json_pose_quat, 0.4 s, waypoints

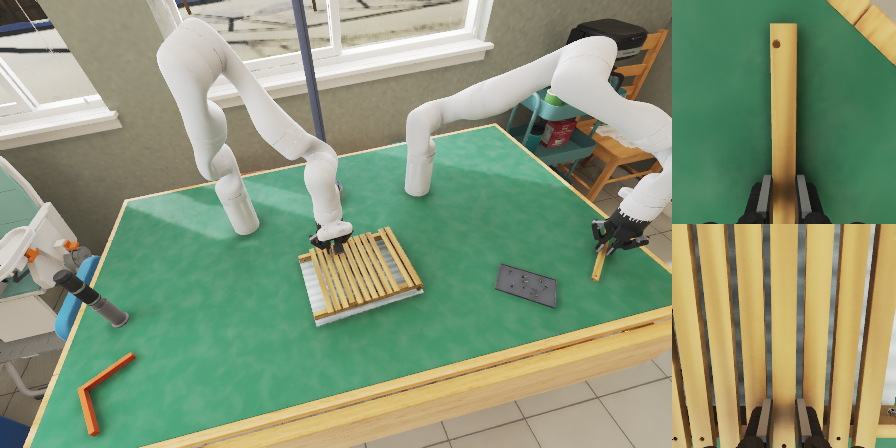R 313 -48 73, -6 0 -100, 7 -100 0, 14. L 501 728 26, 0 0 -100, 77 64 0, 14. Camera 908 -95 795, -69 8 -72, 21 97 -10
{"right": {"position": [0.313, -0.048, 0.073], "rotation": [0.001, 0.999, 0.037, -0.029], "gripper": 0.014}, "left": {"position": [0.501, 0.728, 0.026], "rotation": [0.001, -0.424, -0.906, 0.002], "gripper": 0.014}}

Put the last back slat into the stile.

{"right": {"gripper": 0.029}, "left": {"gripper": 0.000}}
